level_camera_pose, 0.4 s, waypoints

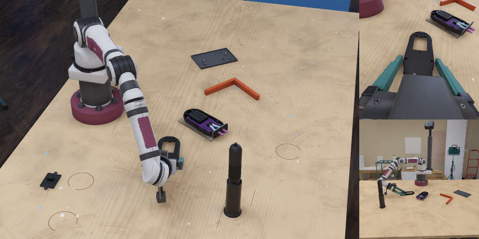R -51 1146 1319, 8 54 84, 100 0 -9, 80. Camera 1160, -1 60 80, 100 1 0
R487787580508554584600500491080

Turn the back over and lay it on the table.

R487783580494559581600499508080
